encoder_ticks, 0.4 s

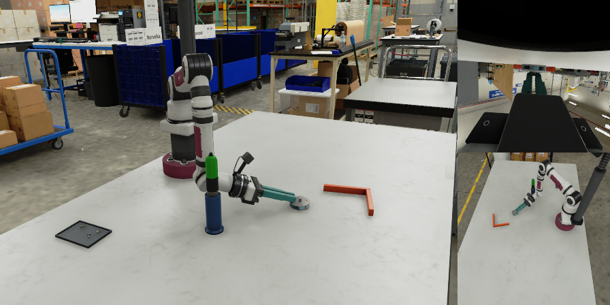R joints 43 66 112 73 85 -21, 418 -81 29, 74 59 -32, -62 79 2, 6. Camera 748 -943 504, -49 80 -35, 86 51 -3
2541,2799,3320,2880,3011,1807,6

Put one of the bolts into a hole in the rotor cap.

2540,2798,3322,2881,3010,1807,21
